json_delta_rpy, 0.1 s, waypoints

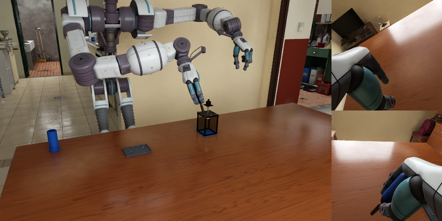R 703 243 210, 16 31 -94, 85 -53 -3, 17, tips 21 38 153, 33 75 154, 9 74 155. L 477 648 294, 0 0 -100, -98 -18 0, 19, tips 21 -31 153, 23 -85 155, 8 -54 93. Base. Camera 1620 -302 522, -87 36 -33, 39 92 0

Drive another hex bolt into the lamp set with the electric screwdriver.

{"right": {"position": {"x": -14.5, "y": 75.4, "z": 17.9}, "rotation": {"roll": -9.8, "pitch": -0.7, "yaw": 10.1}, "grip": 0.01, "thumb": {"thumb_x": 3.4, "thumb_y": 20.7, "thumb_z": -7.0}, "index": {"index_x": -2.5, "index_y": -15.2, "index_z": -5.9}, "middle": {"middle_x": 0.0, "middle_y": -6.0, "middle_z": -2.3}}, "left": {"position": {"x": -0.2, "y": 0.0, "z": -0.4}, "rotation": {"roll": 0.1, "pitch": 0.4, "yaw": -0.3}, "grip": 0.15, "thumb": {"thumb_x": 0.1, "thumb_y": 0.3, "thumb_z": 0.0}, "index": {"index_x": 0.0, "index_y": 0.2, "index_z": 0.0}, "middle": {"middle_x": 0.7, "middle_y": 0.6, "middle_z": -1.4}}, "base": {"forward": 0.0, "left": -0.4, "turn_left": 0.0}}
